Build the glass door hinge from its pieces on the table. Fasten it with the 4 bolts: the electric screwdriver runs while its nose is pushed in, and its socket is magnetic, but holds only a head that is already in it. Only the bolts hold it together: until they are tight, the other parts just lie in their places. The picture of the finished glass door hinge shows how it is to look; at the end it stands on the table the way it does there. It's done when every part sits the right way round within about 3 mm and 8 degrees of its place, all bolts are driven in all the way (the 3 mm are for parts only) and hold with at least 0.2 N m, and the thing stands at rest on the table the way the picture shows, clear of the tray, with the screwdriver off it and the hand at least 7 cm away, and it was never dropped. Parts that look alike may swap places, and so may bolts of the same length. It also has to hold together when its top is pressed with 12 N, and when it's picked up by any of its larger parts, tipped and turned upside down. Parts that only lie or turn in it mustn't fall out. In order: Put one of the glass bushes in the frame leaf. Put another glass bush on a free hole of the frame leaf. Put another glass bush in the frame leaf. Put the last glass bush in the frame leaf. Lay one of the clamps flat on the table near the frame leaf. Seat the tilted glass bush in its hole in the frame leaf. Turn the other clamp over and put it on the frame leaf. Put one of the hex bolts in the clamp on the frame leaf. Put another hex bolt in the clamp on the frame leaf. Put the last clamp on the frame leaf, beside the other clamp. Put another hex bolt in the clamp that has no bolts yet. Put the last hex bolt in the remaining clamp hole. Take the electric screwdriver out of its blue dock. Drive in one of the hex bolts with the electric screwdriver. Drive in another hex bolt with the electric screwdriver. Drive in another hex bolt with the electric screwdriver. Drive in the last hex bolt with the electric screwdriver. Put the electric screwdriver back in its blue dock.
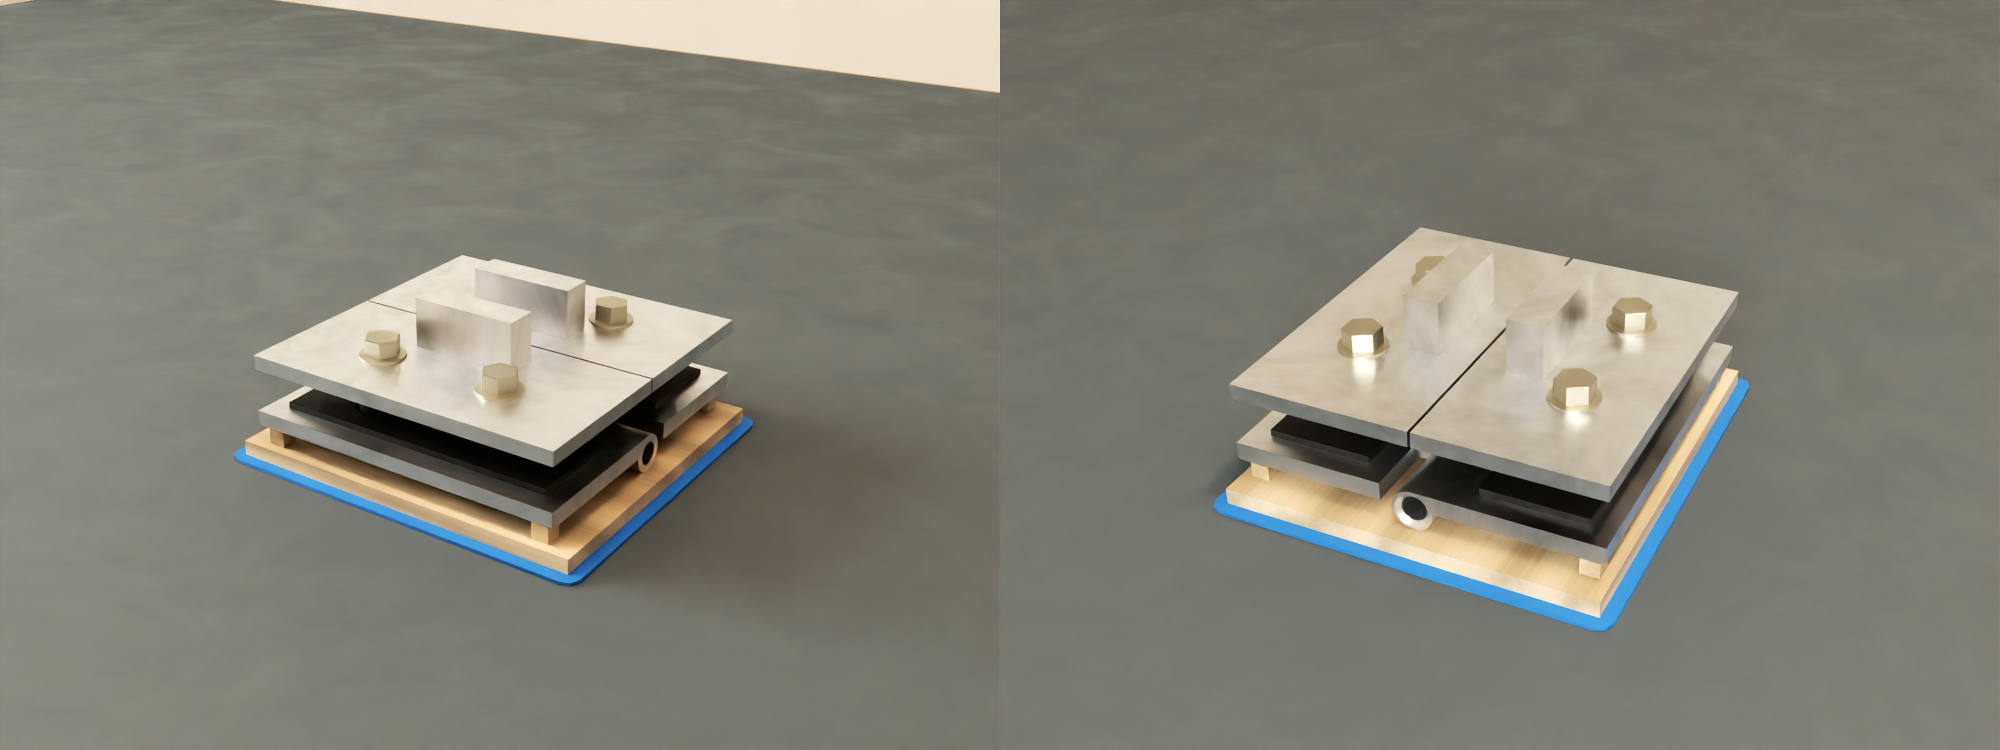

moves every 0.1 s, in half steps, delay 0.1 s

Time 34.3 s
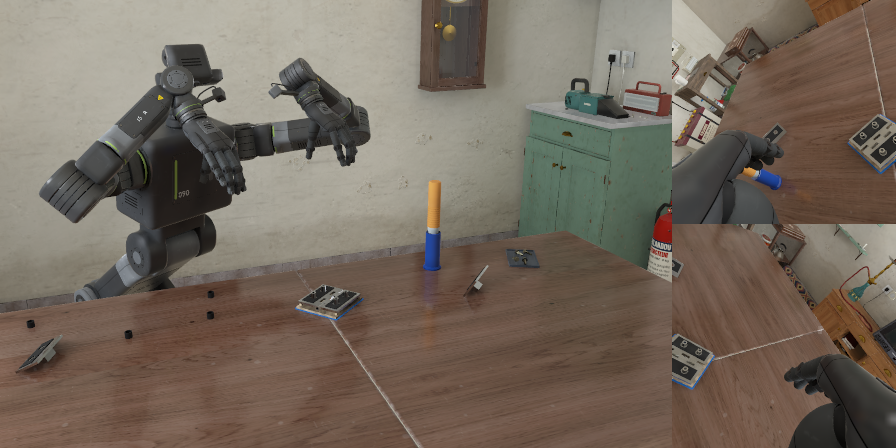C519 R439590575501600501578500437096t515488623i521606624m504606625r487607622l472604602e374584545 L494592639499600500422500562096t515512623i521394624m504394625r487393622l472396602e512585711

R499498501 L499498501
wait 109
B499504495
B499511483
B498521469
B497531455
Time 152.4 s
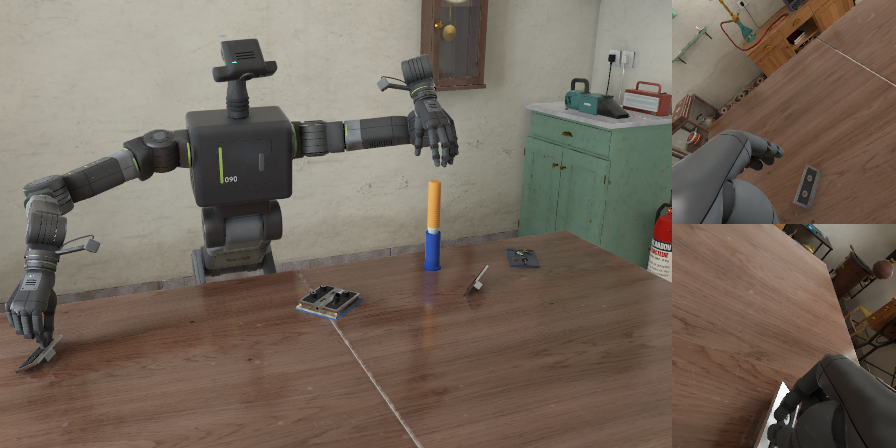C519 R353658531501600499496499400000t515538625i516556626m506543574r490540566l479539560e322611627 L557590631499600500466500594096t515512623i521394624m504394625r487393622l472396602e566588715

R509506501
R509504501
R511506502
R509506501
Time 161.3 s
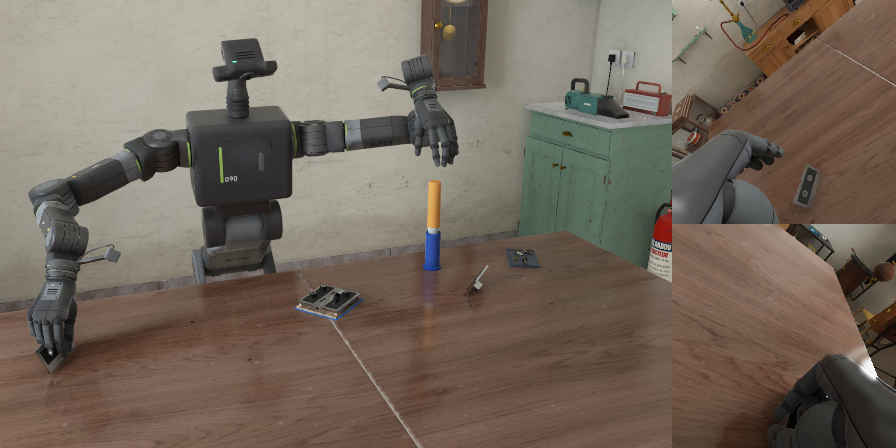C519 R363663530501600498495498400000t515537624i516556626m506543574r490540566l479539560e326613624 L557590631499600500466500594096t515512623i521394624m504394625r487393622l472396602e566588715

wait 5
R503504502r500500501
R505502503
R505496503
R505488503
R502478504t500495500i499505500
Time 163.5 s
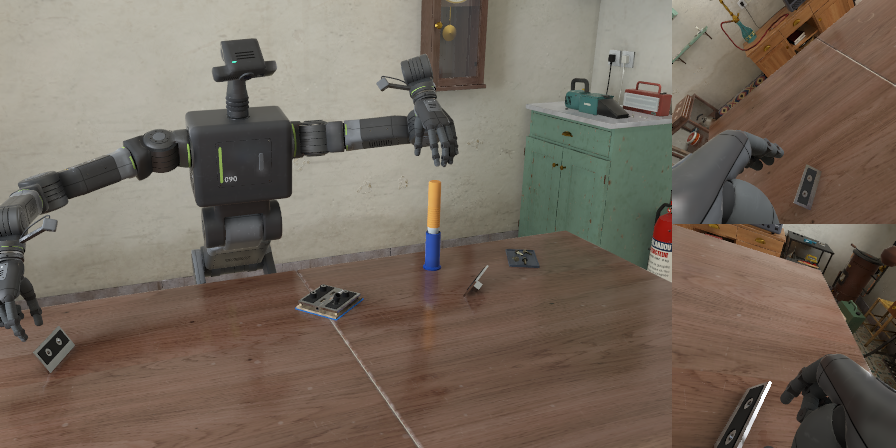C519 R346651531532595498496500400029t515517625i515577626m506543574r490540566l479539560e316609633 L557589631499600500466500594096t515512623i521394624m504394625r487393622l472396602e566588715

hold
hold
hold
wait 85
R499500502498500499500
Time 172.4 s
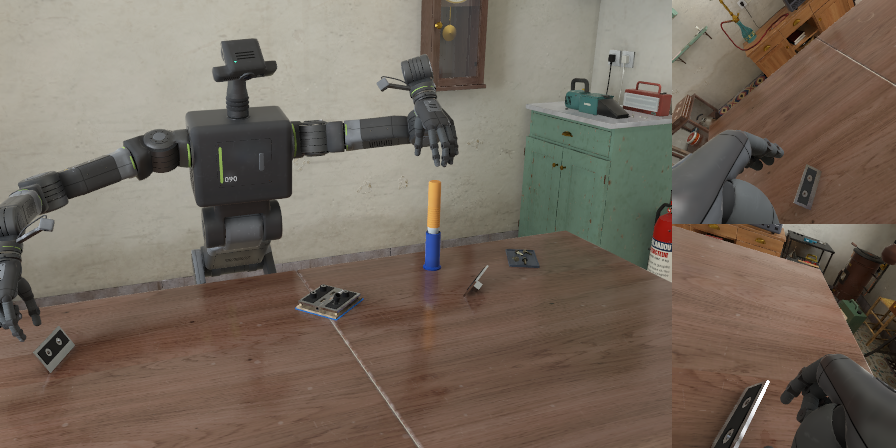C519 R346651531532595498496500400029t515517625i515577626m506543574r490540566l479539560e316609632 L557590631499600500466500594096t515512623i521394624m504394625r487393622l472396602e566588715

R499502502499500495500
R502506501499500490500
R502510501500502484500
R503518502499502478500
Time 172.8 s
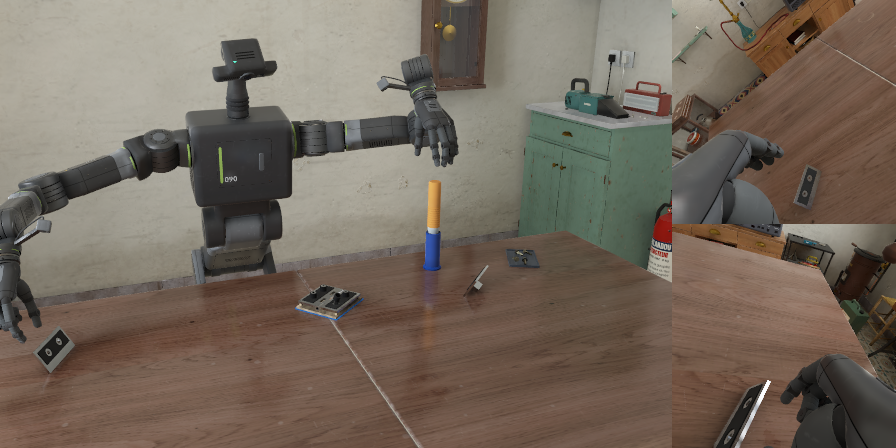C519 R347653531538592498495500400029t515517625i515577626m506543574r490540566l479539560e316610633 L557590631499600500466500594096t515512623i521394624m504394625r487393622l472396602e566588715

R501522503499502471500
R501526503499500467500e499516506
R503526502499500467500
R504524500497502470500
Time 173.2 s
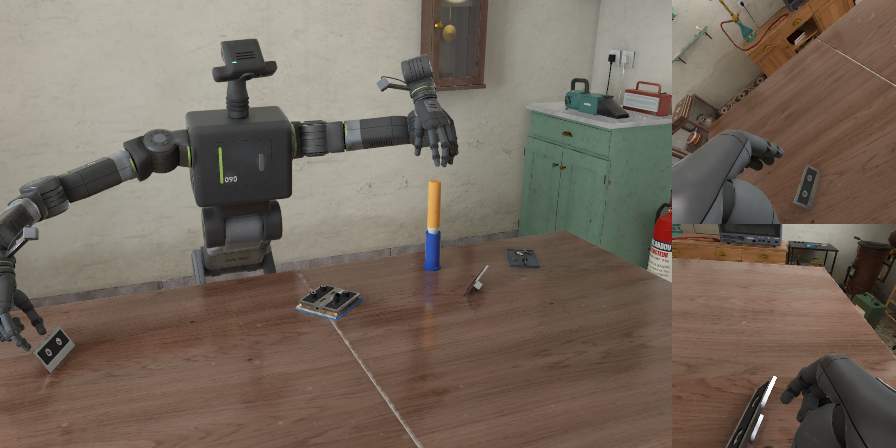C519 R348658531557582497495500400029t515517625i515577626m506543574r490540566l479539560e316614634 L557590631499600500466500594096t515512623i521394624m504394625r487393622l472396602e566588715

R509520501498502476500
R511520502499502483500
R513518501499500490500
R515516502
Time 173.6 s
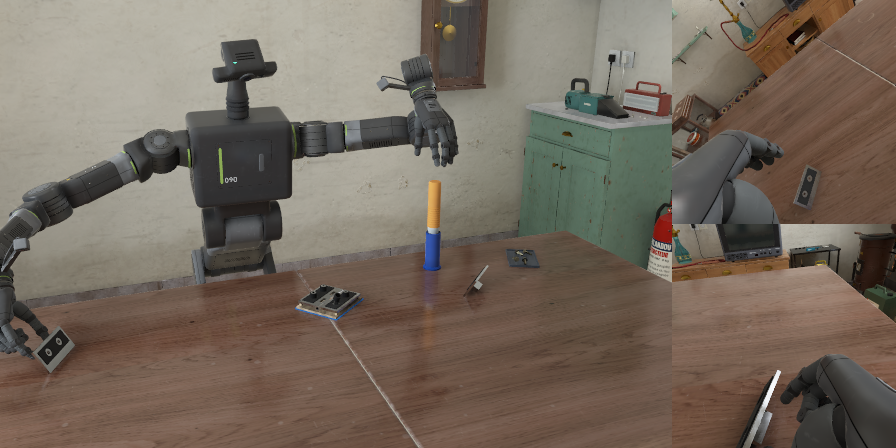C519 R351662530568574495494500400029t515517625i515577626m506543574r490540566l479539560e317618634 L557589631499600500466500594096t515512623i521394624m504394625r487393622l472396602e566588715

R513512501
R513510501
R513508501
R513506501
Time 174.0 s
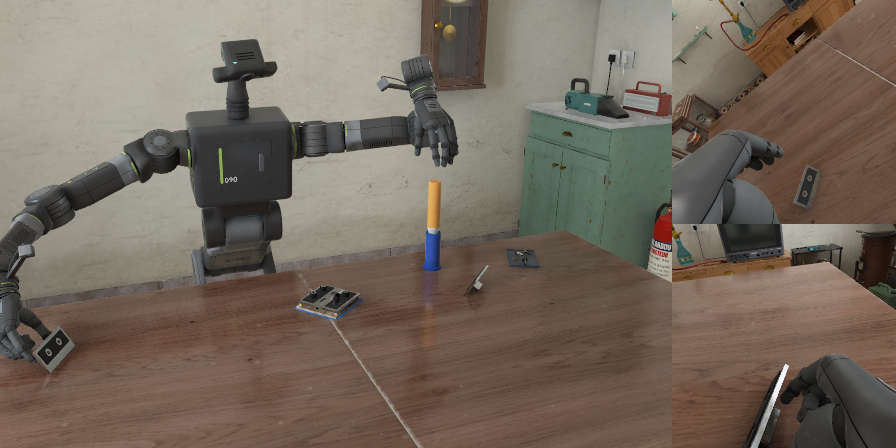C519 R353665530568573496494500400029t515517625i515577626m506543574r490540566l479539560e318620634 L557590631499600500466500594096t515512623i521394624m504394625r487393622l472396602e566588715

R512504500
R510502499
R507500500
R506500501
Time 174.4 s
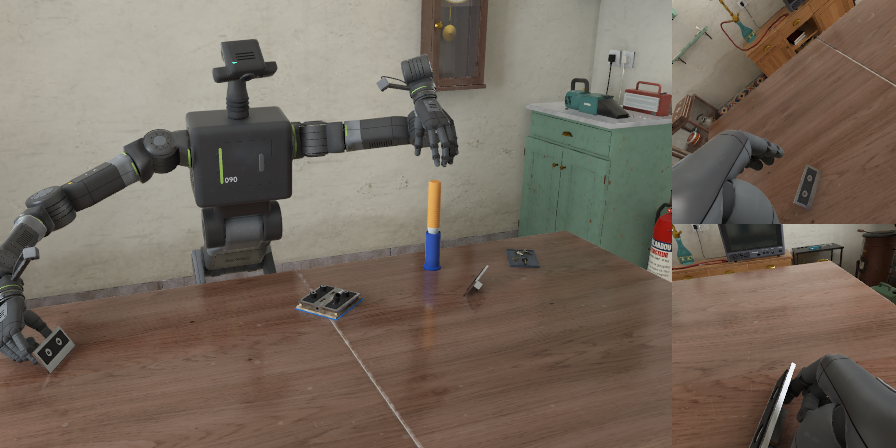C519 R355666530568573496494500400029t515516625i515577626m506543574r490540566l479539560e319620633 L557590631499600500466500594096t515512623i521394624m504394625r487393622l472396602e566588715

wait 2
Rt500501500i500499500
Rt500506500i500495500
hold
Ri500494500
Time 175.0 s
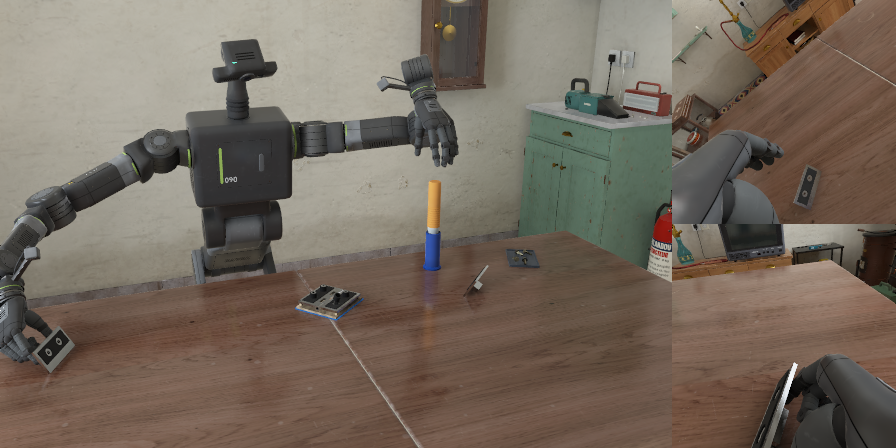C519 R356666530568573496494500400026t515518625i515575626m506543574r490540566l479539560e319620633 L557590631499600500466500594096t515512623i521394624m504394625r487393622l472396602e566588715

Rt500505500i500494500
Rt499505500i499494500
Rt499505500i499494500
Rt499501500i500493500
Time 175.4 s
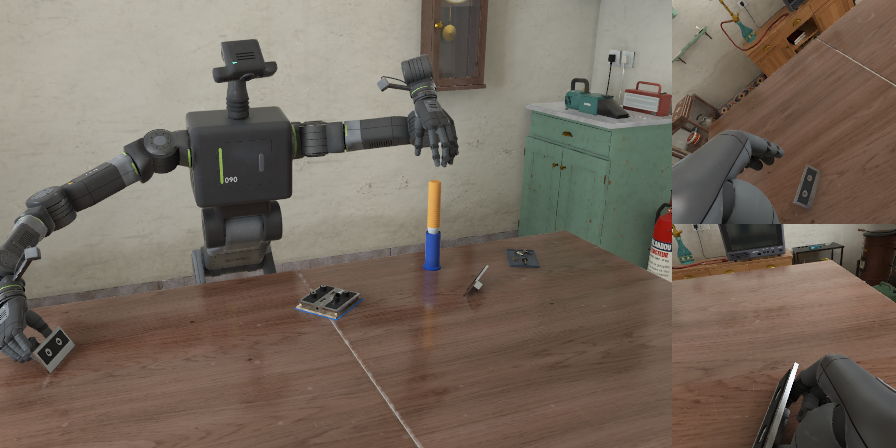C519 R356666530568573496494500400020t516522625i515570626m506543574r490540566l479539560e319620633 L557590631499600500466500594096t515512623i521394624m504394625r487393622l472396602e566588715

Rt499503499i500496499
Rt500512498i501488497m500500499r500500499l500500499
Rt501521495i503481494m501500497r500500497l500500497
Rt502527492i504476491
Rm500500497r500500497l501500497
Ri503476491m500500497r500500497l501500498
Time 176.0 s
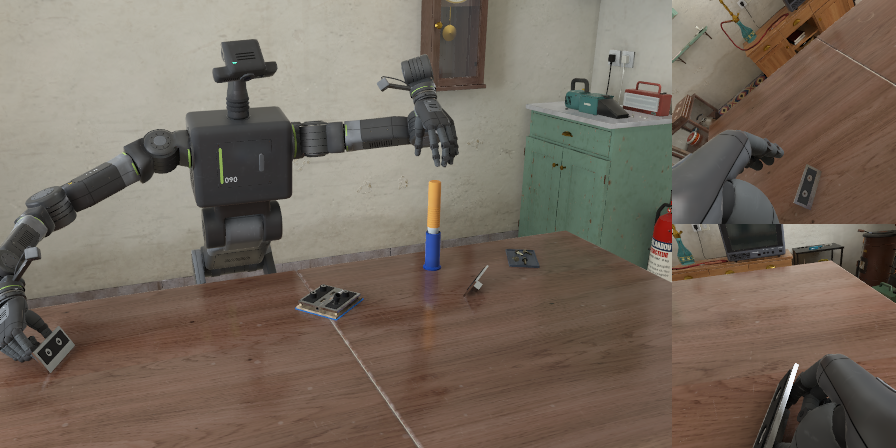C519 R356666530568573496494500400016t516524625i515567626m507543571r490540563l479539557e319620633 L557590631499600500466500594096t515512623i521394624m504394625r487393622l472396602e566588715

Ri503476492m500500497l501500498
Rm500500497r500500497l500500498
Rm500500497l500500498
Rm500500497r500501497l500500498
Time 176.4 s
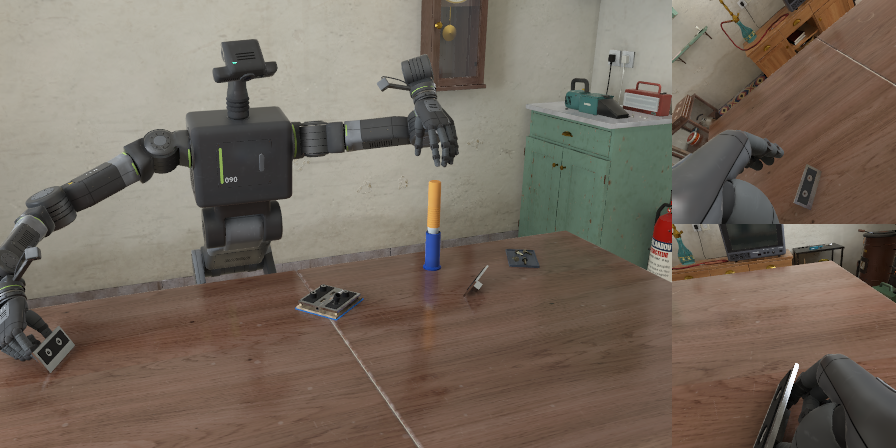C519 R356666530568573496494500400016t515524625i515567625m507543568r490540561l479539555e319620633 L557590631499600500466500594096t515512623i521394624m504394625r487393622l472396602e566588715

Rm500500497l500501498
Rm500501498r500501498
Rm500501498r500501498l500501499
Rm500501499l500501499
Rm500501499r499501499
Rr499502499l500501499
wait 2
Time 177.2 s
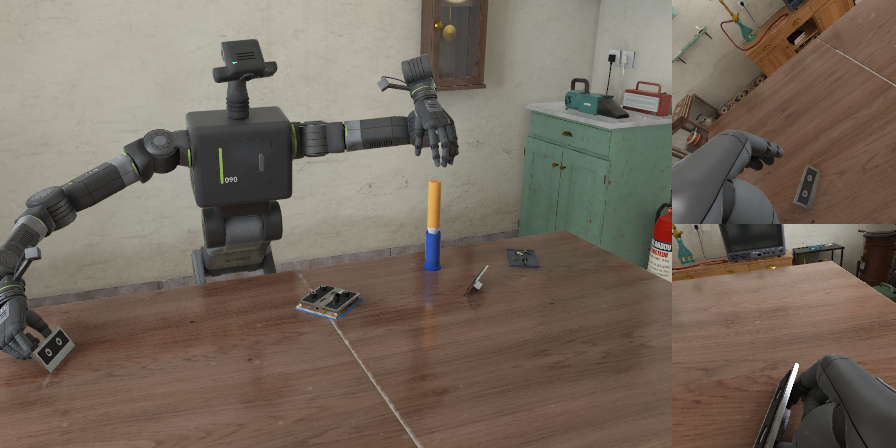C519 R356666530568573496494500400017t515524625i515567625m507545563r490543556l478542551e319620633 L557590631499600500466500594096t515512623i521394624m504394625r487393622l472396602e566588715

hold
hold
hold
hold
hold
Rt501525493
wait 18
R499498502
R497494501
R496490502
R498482503
R504474505499500502500
R512466507499498506500
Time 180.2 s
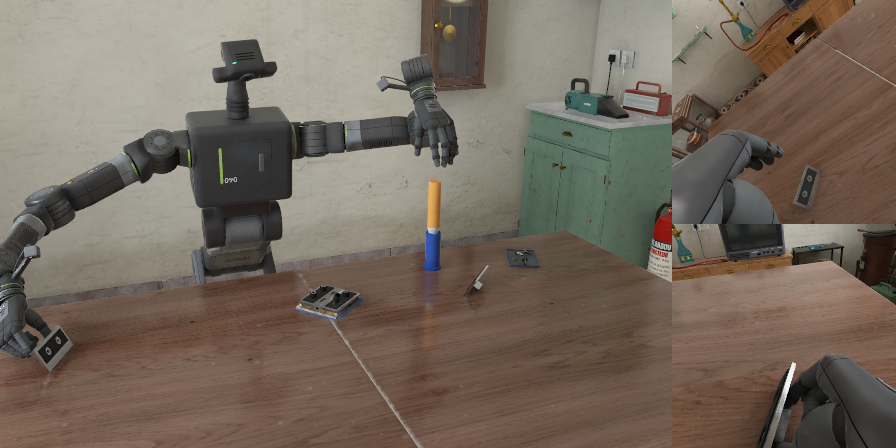C519 R356664530568574496494500400017t514524625i515567626m507545563r490543556l478542551e318620634 L557590630499600500466500594096t515512623i521394624m504394625r487393622l472396602e566588715

R520462514500494512500
R527462521501490517500
R537468524501486522500t504525493
R546472528499484525500
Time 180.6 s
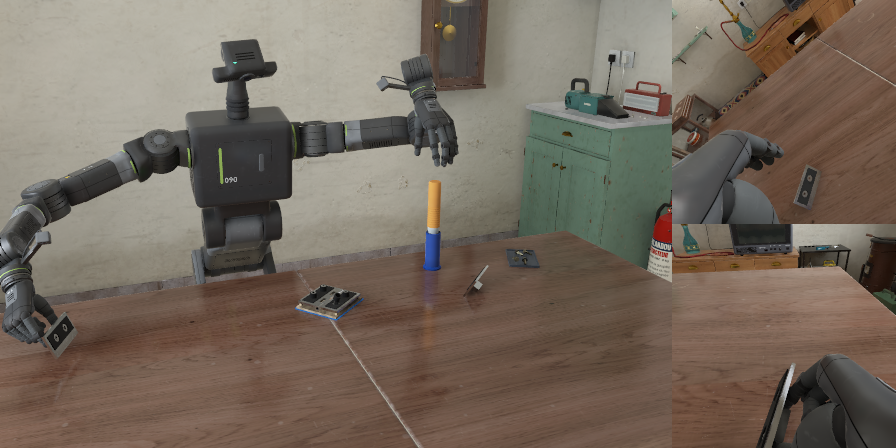C519 R361658534559581500500500400017t514524625i515567626m507545563r490543556l478542551e316615634 L557589631499600500466500594096t515512623i521394624m504394625r487393622l472396602e566588715

R551476531499484529500
R555478533497482533500
R557482534497482533500
R558482535495480532500
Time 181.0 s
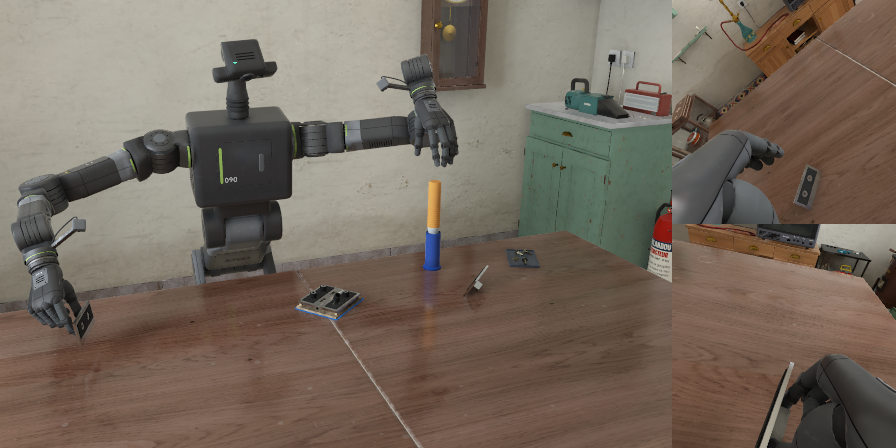C519 R371654540539592504512499401017t515524625i515567626m507545563r490543556l478542551e316611633 L557590631499600500466500594096t515512623i521394624m504394625r487393622l472396602e566588715

R560484536495480532500e512488484
R563484538493480531500
R564488541493480531500
R564496545491480530500
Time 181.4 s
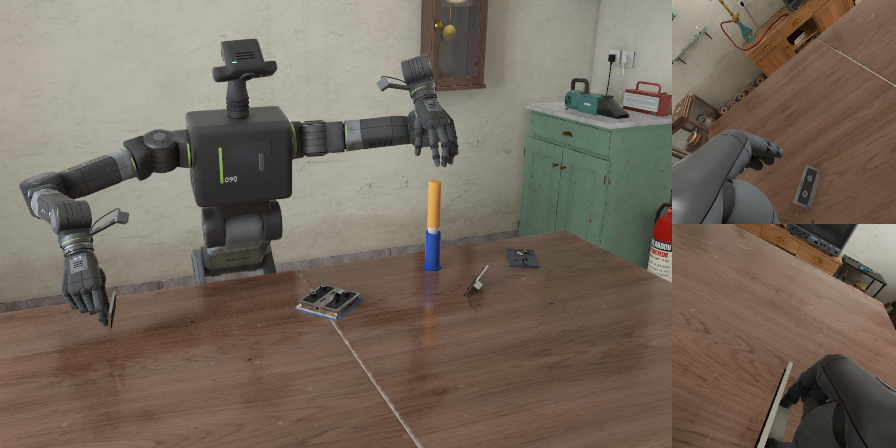C519 R382652548516599504526499404017t515524625i515567626m507545563r490543556l478542551e319610630 L557590631499600500466500594096t515512623i521394624m504394625r487393622l472396602e566588715

R564498545490478529500
R564498545489478531500
R564498545489480531500
R564496545488480528500
